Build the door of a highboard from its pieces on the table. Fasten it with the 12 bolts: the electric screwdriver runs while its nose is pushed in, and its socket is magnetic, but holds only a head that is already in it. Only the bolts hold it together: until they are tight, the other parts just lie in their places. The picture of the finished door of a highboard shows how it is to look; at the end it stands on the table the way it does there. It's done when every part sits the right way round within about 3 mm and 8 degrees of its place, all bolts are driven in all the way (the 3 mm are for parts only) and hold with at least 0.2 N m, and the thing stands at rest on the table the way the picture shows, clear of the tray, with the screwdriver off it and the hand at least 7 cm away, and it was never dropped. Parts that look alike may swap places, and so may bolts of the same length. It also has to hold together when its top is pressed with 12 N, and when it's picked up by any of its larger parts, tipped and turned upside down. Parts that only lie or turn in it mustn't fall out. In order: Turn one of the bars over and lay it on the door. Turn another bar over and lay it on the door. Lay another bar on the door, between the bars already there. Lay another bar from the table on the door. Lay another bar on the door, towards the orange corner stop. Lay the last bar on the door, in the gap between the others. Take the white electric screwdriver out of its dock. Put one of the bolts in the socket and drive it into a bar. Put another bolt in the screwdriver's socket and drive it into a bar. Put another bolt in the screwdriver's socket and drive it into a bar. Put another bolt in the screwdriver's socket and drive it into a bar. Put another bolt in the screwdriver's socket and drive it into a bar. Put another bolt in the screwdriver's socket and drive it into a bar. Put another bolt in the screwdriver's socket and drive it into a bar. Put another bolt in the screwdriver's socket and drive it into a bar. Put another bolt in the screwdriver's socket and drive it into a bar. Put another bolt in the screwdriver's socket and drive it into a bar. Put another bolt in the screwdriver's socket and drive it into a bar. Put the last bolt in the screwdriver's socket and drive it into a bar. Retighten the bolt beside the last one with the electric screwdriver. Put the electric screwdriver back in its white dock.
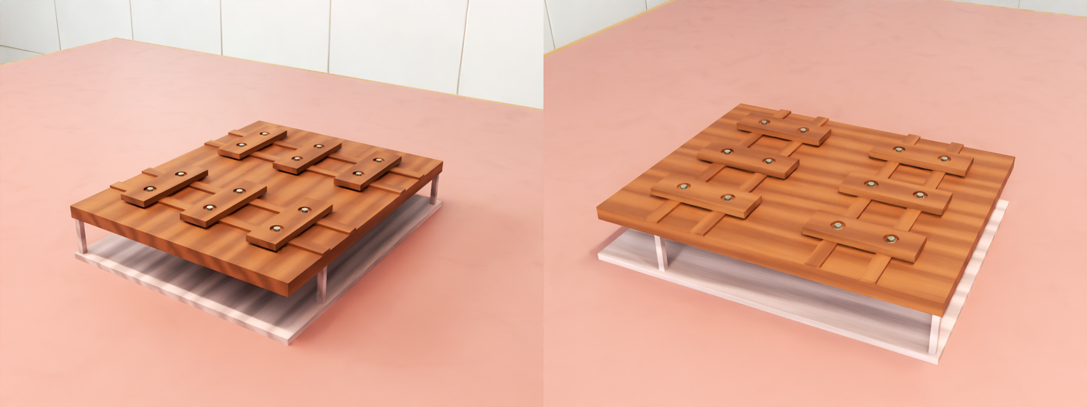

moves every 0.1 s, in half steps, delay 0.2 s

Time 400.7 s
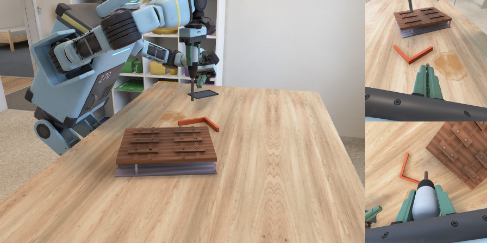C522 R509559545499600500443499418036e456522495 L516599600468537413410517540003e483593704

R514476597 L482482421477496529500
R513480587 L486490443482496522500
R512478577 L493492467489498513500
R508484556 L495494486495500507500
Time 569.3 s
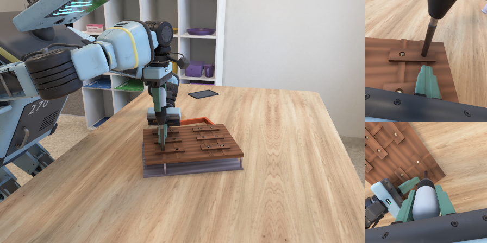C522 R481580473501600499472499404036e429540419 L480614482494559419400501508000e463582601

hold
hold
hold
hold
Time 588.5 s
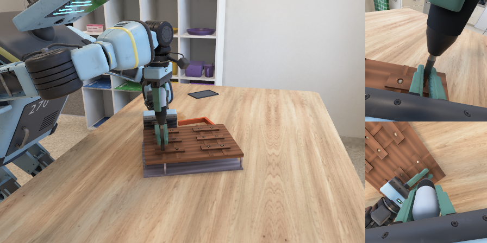C522 R481580473501600499472499404036e429539419 L482607470512536407401502487011e463587597

hold
hold
hold
hold
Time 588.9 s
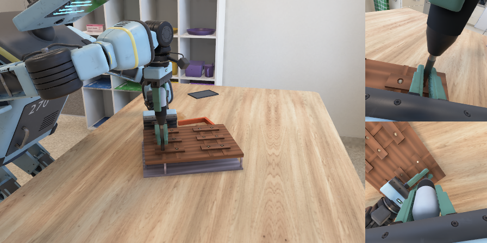C522 R481580473501600499472499404036e429539419 L482607470512536407401502487011e463586597

hold
hold
hold
hold
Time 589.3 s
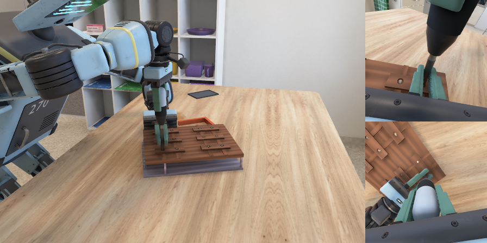C522 R481580473501600499472499404036e429539419 L482607470512536407401502487011e463586597

hold
hold
hold
hold
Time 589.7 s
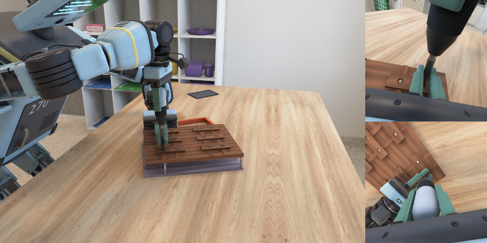C522 R481580473501600499472499404036e429539419 L482607470512536407401502487011e463586597

hold
hold
hold
hold
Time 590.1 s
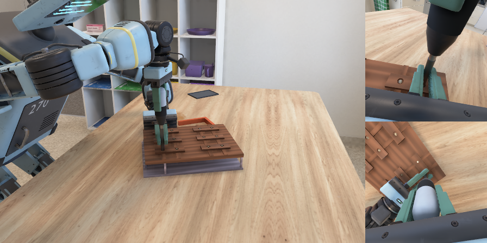C522 R481580473501600499472499404036e429539419 L482607470512536407401502487011e463587597

hold
hold
hold
hold
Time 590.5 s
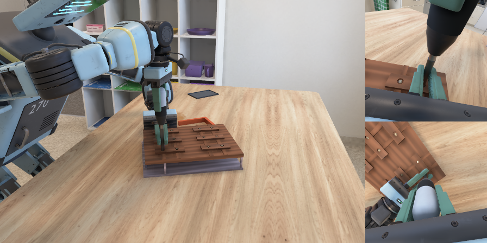C522 R481580473501600499472499404036e429539419 L482607470512536407401502487011e463587597

hold
hold
hold
hold
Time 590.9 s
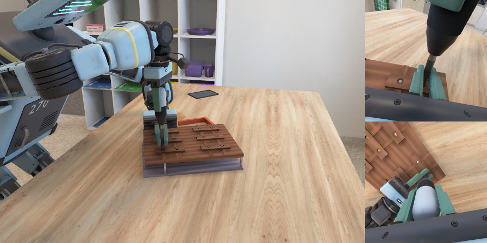C522 R481580473501600499472499404036e429539419 L482607470512536407401502487011e463587597

hold
hold
hold
hold
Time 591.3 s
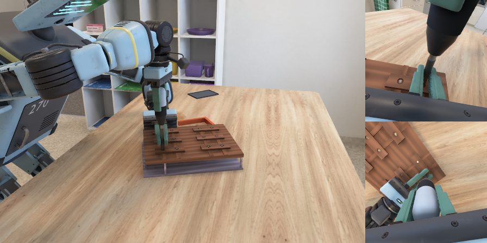C522 R481580473501600499472499404036e429539419 L482607470512536407401502487011e463586597

hold
L498502500500500502515
hold
L498500500
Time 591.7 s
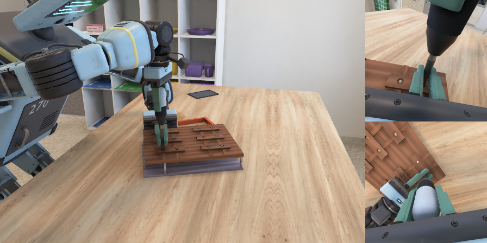C522 R481580473501600499472499404036e429539419 L482607470512536407401502487011e463587597

hold
hold
hold
hold
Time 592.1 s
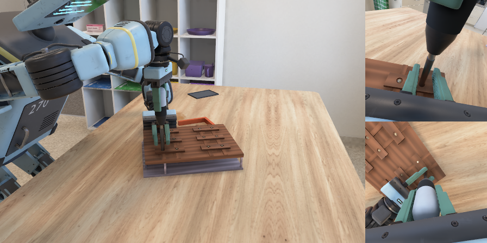C522 R481580473501600499472499404036e429539419 L482607470512536407401501487026e463587597

hold
hold
hold
hold
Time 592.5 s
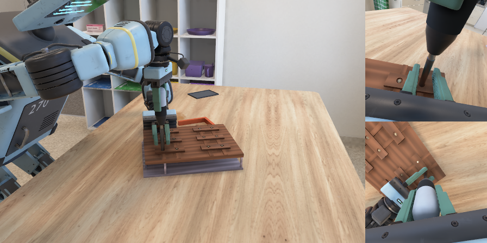C522 R481580473501600499472499404036e429539419 L482607470512536407401501487026e463587597

R500498502
R500496502
R500494502
R500492502
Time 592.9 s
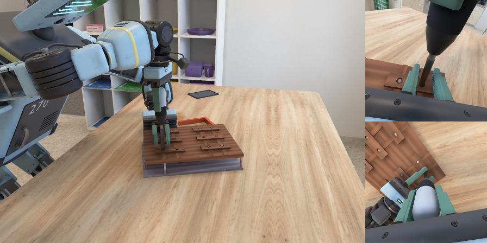C522 R481580473501600499472499404036e429539419 L482607470512536407401501487026e463587597

R500490502
R500488502
hold
hold
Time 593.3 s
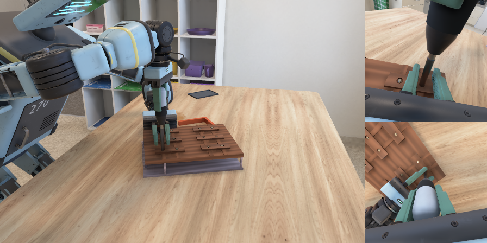C522 R481580473501600499472499404036e429539419 L482607470512536407401501487026e463587597

hold
hold
hold
hold
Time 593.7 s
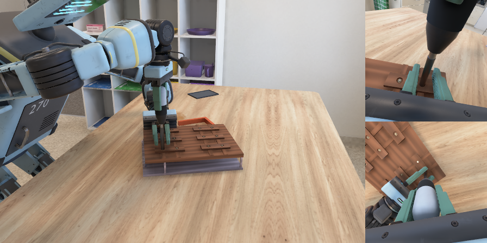C522 R481579473501600499472499404036e429539419 L482607470512536407401501487026e463587597

hold
hold
hold
R502500502504500504500
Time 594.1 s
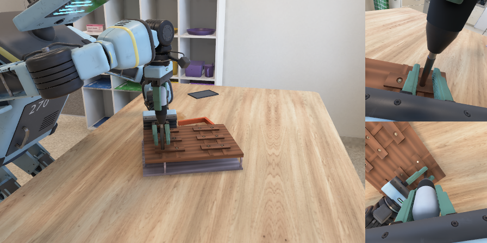C522 R481579473502600498472499404036e429538419 L482607470512536407401501487026e463587597

R502500500
hold
hold
hold
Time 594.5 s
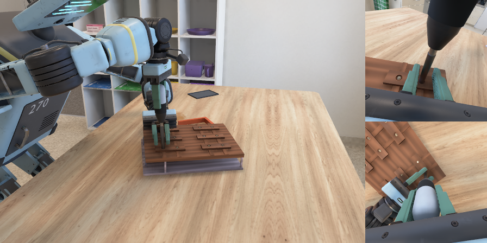C522 R481578473503600496472497404036e429538419 L482607470512536407401501487026e463587597

hold
hold
hold
hold
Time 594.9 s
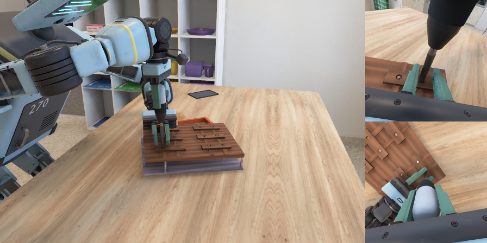C522 R481578473503600496472497404036e429538419 L482607470512536407401501487026e463587597

hold
hold
hold
hold
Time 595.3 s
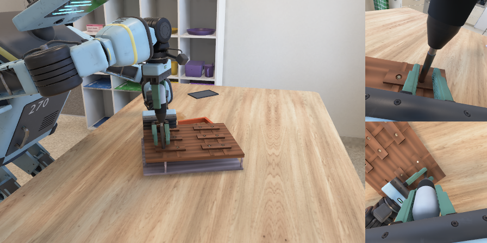C522 R481578473503600496472497404035e429538419 L482607470512536407401501487026e463587597

hold
hold
hold
hold
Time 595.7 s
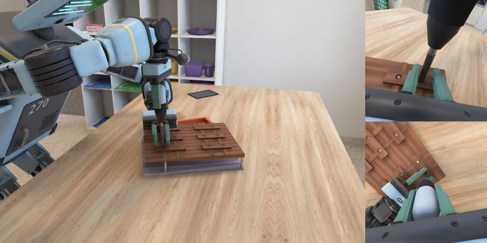C522 R481578473503600496472497404036e429538419 L482607470512536407401501487026e463587597

hold
hold
hold
hold
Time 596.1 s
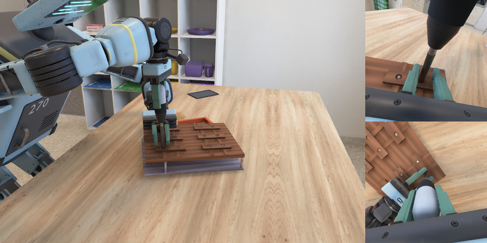C522 R481578473503600496472497404036e429538419 L482607470512536407401501487026e463587597

hold
hold
hold
hold
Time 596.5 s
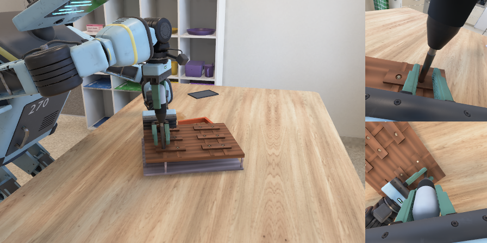C522 R481578473503600496472497404036e429538419 L482607470512536407401501487026e463587597

hold
hold
hold
R502504502
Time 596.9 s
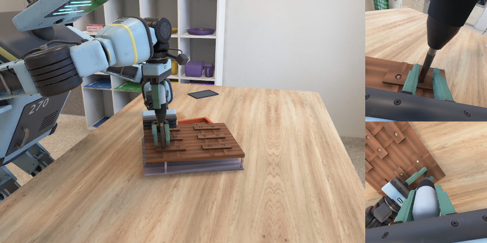C522 R481578473503600496472497404036e429538419 L482607470512536407401501487026e463587597

hold
hold
hold
hold
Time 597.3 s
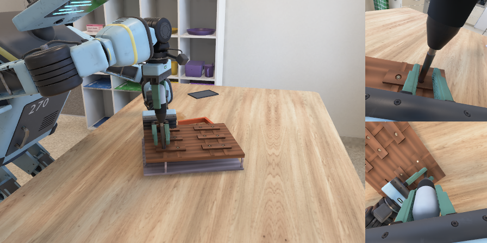C522 R481578473503600496472497404036e429538419 L482607470512536407401501487026e463587597

hold
hold
hold
hold
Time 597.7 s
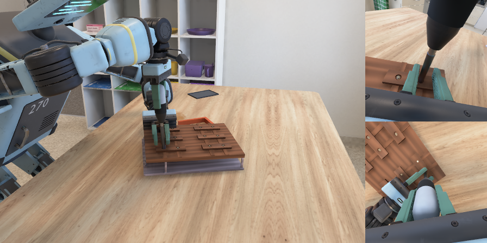C522 R481578473503600496472497404036e429538419 L482607470512536407401501487026e463587597

hold
hold
R502504500
R502502500
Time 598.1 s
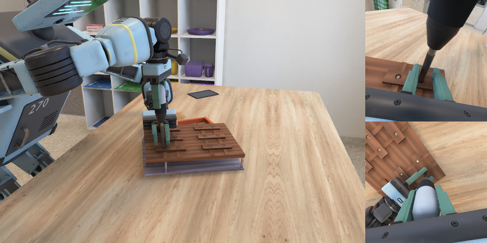C522 R481578473503600497472498404036e429538419 L482607470512536407401501487026e463587597

hold
hold
hold
R502504500
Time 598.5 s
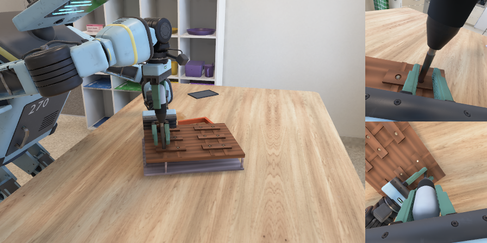C522 R481578473502600497472498404036e429538419 L482607470512536407401501487026e463587597

R502506500
R502508500
R502510502
hold
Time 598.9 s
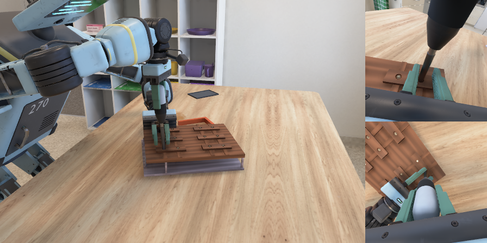C522 R481578473503600496472497404036e429538419 L482607470512536407401501487026e463587597

R504508502 L502502500500500500474
hold
hold
R504508500
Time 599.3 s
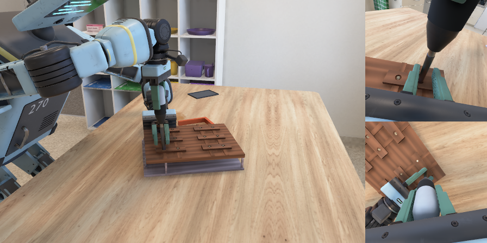C522 R481579473503600497472498404036e429539419 L483607470513536408401501487013e463587597

hold
L494500499
hold
hold
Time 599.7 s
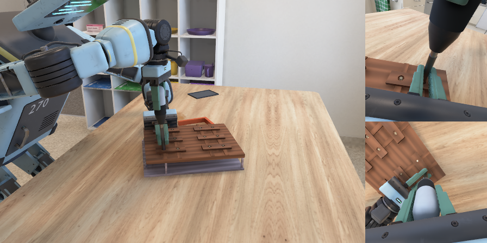C522 R481579473503600496472497404036e429539419 L483607470514536408401503487011e463587597

hold
hold
hold
L494500499499498506500
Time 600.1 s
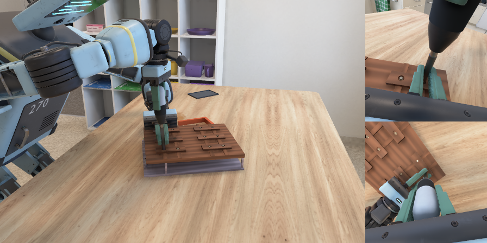C522 R481579473503600497472497404036e429539419 L483607470514536408401504487011e463587597

L494500499499494506500
L494500499501494506500
L494500499501494508500
L494500499499494508500
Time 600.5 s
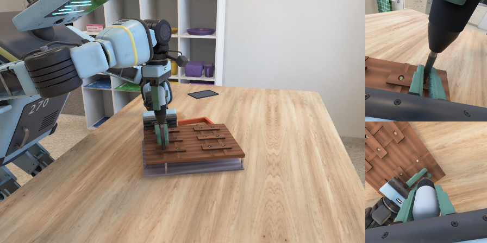C522 R481579473503600497472497404036e429539419 L483607470517536408401504483011e461590597

L494500499499496508500
L494500499499498508500
hold
hold
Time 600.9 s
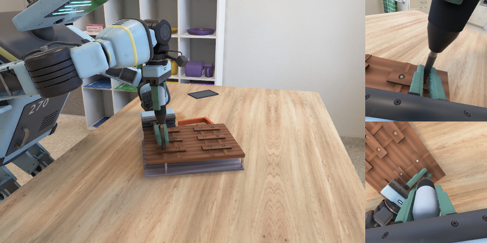C522 R481579473503600496472497404036e429539419 L483607470521536409402504479011e460593596

hold
hold
hold
hold
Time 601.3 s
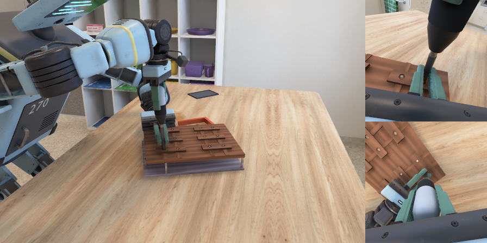C522 R481579473503600496472497404036e429539419 L483607470521536409402504479011e460594596

hold
hold
hold
hold
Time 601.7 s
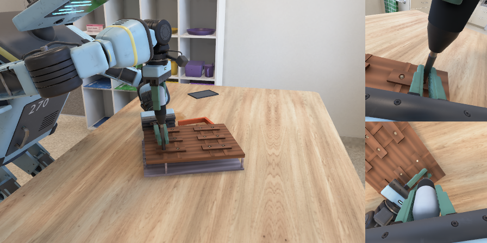C522 R481579473503600496472497404036e429539419 L483607470521536409402504479011e460594596

hold
hold
hold
hold
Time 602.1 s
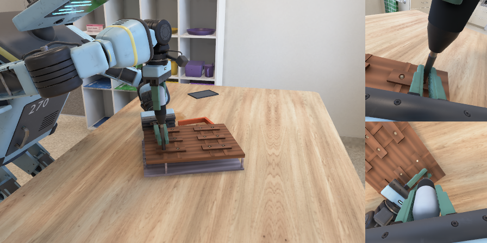C522 R481579473503600496472497404036e429539419 L483607470521536409402504479011e460594596

hold
hold
hold
hold
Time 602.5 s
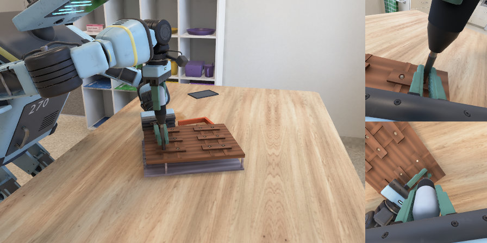C522 R481579473503600496472497404036e429539419 L483607470521536409402504479011e460594596

hold
hold
hold
hold
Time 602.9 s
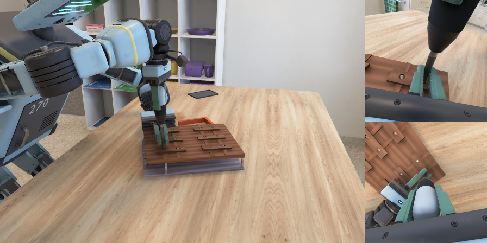C522 R481579473503600496472497404036e429539419 L483607470521536409402504479011e460594596

hold
hold
L494500499499502508519
R504506502
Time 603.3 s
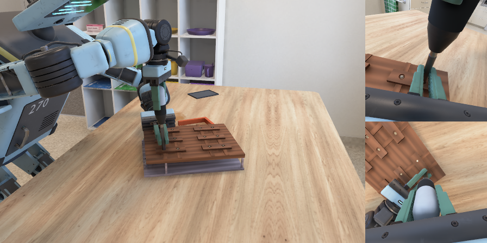C522 R481579473503600496472497404036e429539419 L483607470521536409402504479011e460593596

hold
hold
R504506500
hold
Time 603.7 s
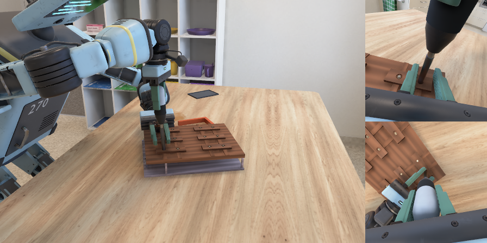C522 R481579473503600496472497404036e429539419 L482607470519536409402501480030e460593596

hold
hold
hold
hold
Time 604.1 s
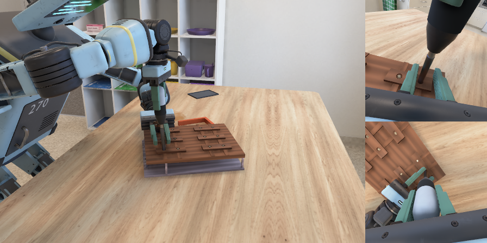C522 R481579473503600496472497404036e429539419 L482607470519536409402500480030e460593596

hold
hold
hold
hold
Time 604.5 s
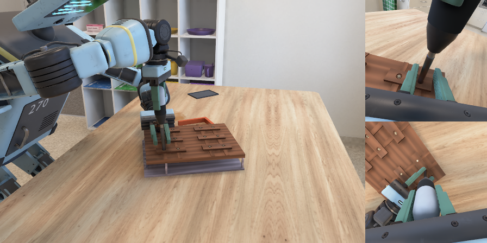C522 R481579473503600497472498404036e429539419 L482607470519536409402500480030e460593596

hold
hold
hold
hold
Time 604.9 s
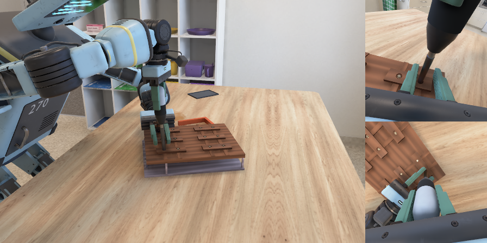C522 R481579473503600497472498404036e429539419 L482607470519536409402500480030e460593596

hold
hold
hold
hold
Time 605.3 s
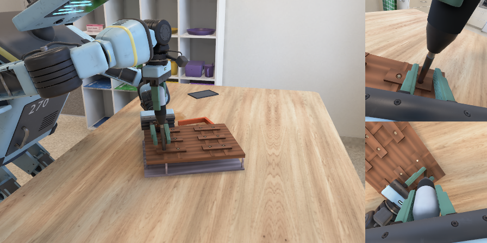C522 R481579473503600497472498404036e429539419 L482607470519536409402500480030e460593596

hold
hold
hold
hold
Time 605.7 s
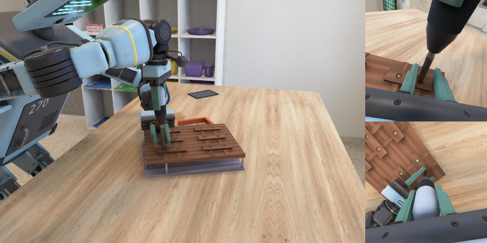C522 R481579473503600497472497404036e429539419 L482607470519536409402500480030e460593596

hold
hold
hold
hold
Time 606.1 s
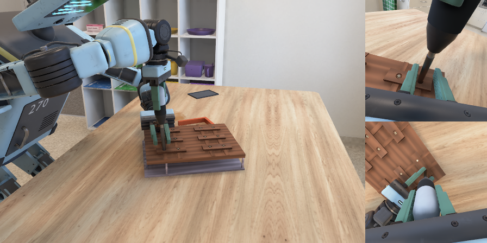C522 R481579473503600497472498404036e429539419 L482607470519536409402500480030e460593596

hold
hold
hold
hold
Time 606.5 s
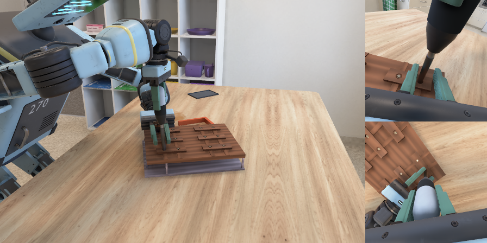C522 R481579473503600497472498404036e429539419 L482607470519536409402500480030e460593596

hold
hold
hold
hold
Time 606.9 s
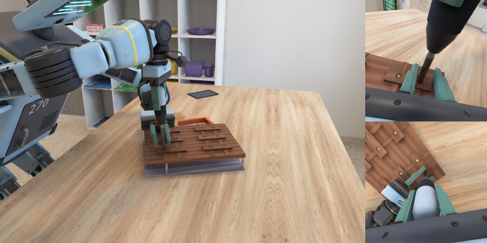C522 R481579473503600497472498404036e429539419 L482607470519536409402500480030e460593596

hold
hold
hold
hold
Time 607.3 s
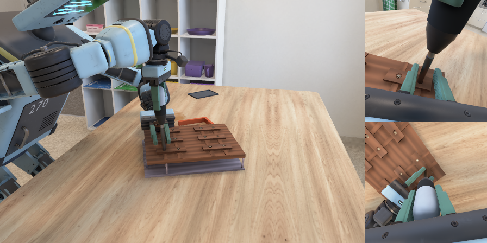C522 R481579473503600496472497404036e429539419 L482607470519536409402500480030e460593596

hold
hold
hold
hold
